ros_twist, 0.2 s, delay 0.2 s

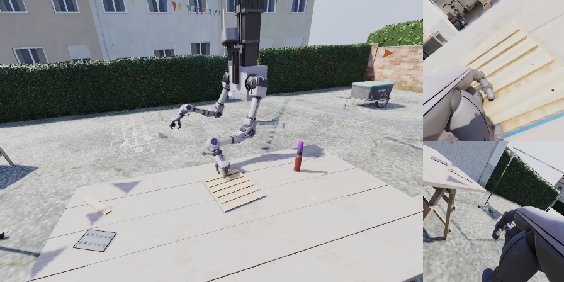R 583 -274 123, 22 20 -95, 92 29 27, 31, tips 15 15 110, 24 79 111, 5 43 74, -11 40 66, -27 38 60. L 446 438 12, -1 1 -100, 21 -98 -1, 25, tips 15 -19 109, 23 -74 109, 5 -43 68, -11 -41 61, -27 -39 54. Base. Camera 875 1394 734, -33 -85 -41, -92 38 -5

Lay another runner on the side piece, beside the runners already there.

right_twist: {linear: {x: 0.000, y: 0.000, z: 0.000}, angular: {x: 0.00, y: 0.00, z: 0.00}}
right_gripper: {position: 0.032}
right_thumb: {thumb_x: 0.000, thumb_y: 0.000, thumb_z: 0.000}
right_index: {index_x: 0.000, index_y: 0.000, index_z: 0.000}
right_middle: {middle_x: 0.000, middle_y: 0.000, middle_z: 0.000}
right_ring: {ring_x: 0.000, ring_y: 0.000, ring_z: 0.000}
right_little: {little_x: 0.000, little_y: 0.000, little_z: 0.000}
left_twist: {linear: {x: -0.003, y: 0.003, z: 0.011}, angular: {x: 0.37, y: -0.01, z: 0.00}}
left_gripper: {position: 0.025}
left_thumb: {thumb_x: 0.000, thumb_y: 0.000, thumb_z: 0.000}
left_index: {index_x: 0.000, index_y: 0.000, index_z: 0.000}
left_middle: {middle_x: 0.000, middle_y: -0.004, middle_z: 0.008}
left_ring: {ring_x: 0.000, ring_y: 0.000, ring_z: 0.000}
left_little: {little_x: 0.000, little_y: 0.000, little_z: 0.000}
cmd_vel: {linear: {x: 0.000, y: 0.000}, angular: {z: 0.00}}
